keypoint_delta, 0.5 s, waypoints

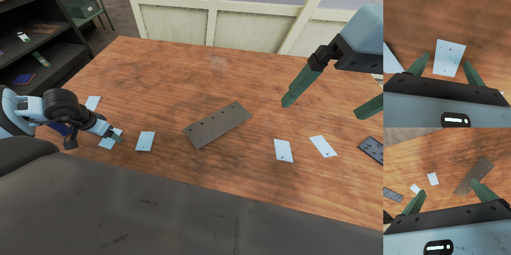R 230 166 148, 0 100 0, -97 0 22, 110. L -338 467 244, 3 100 7, -95 0 32, 84. Base. Camera 1240, 0 85 53, 100 0 0

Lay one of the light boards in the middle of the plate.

R500501500 L500498500525500491474500509
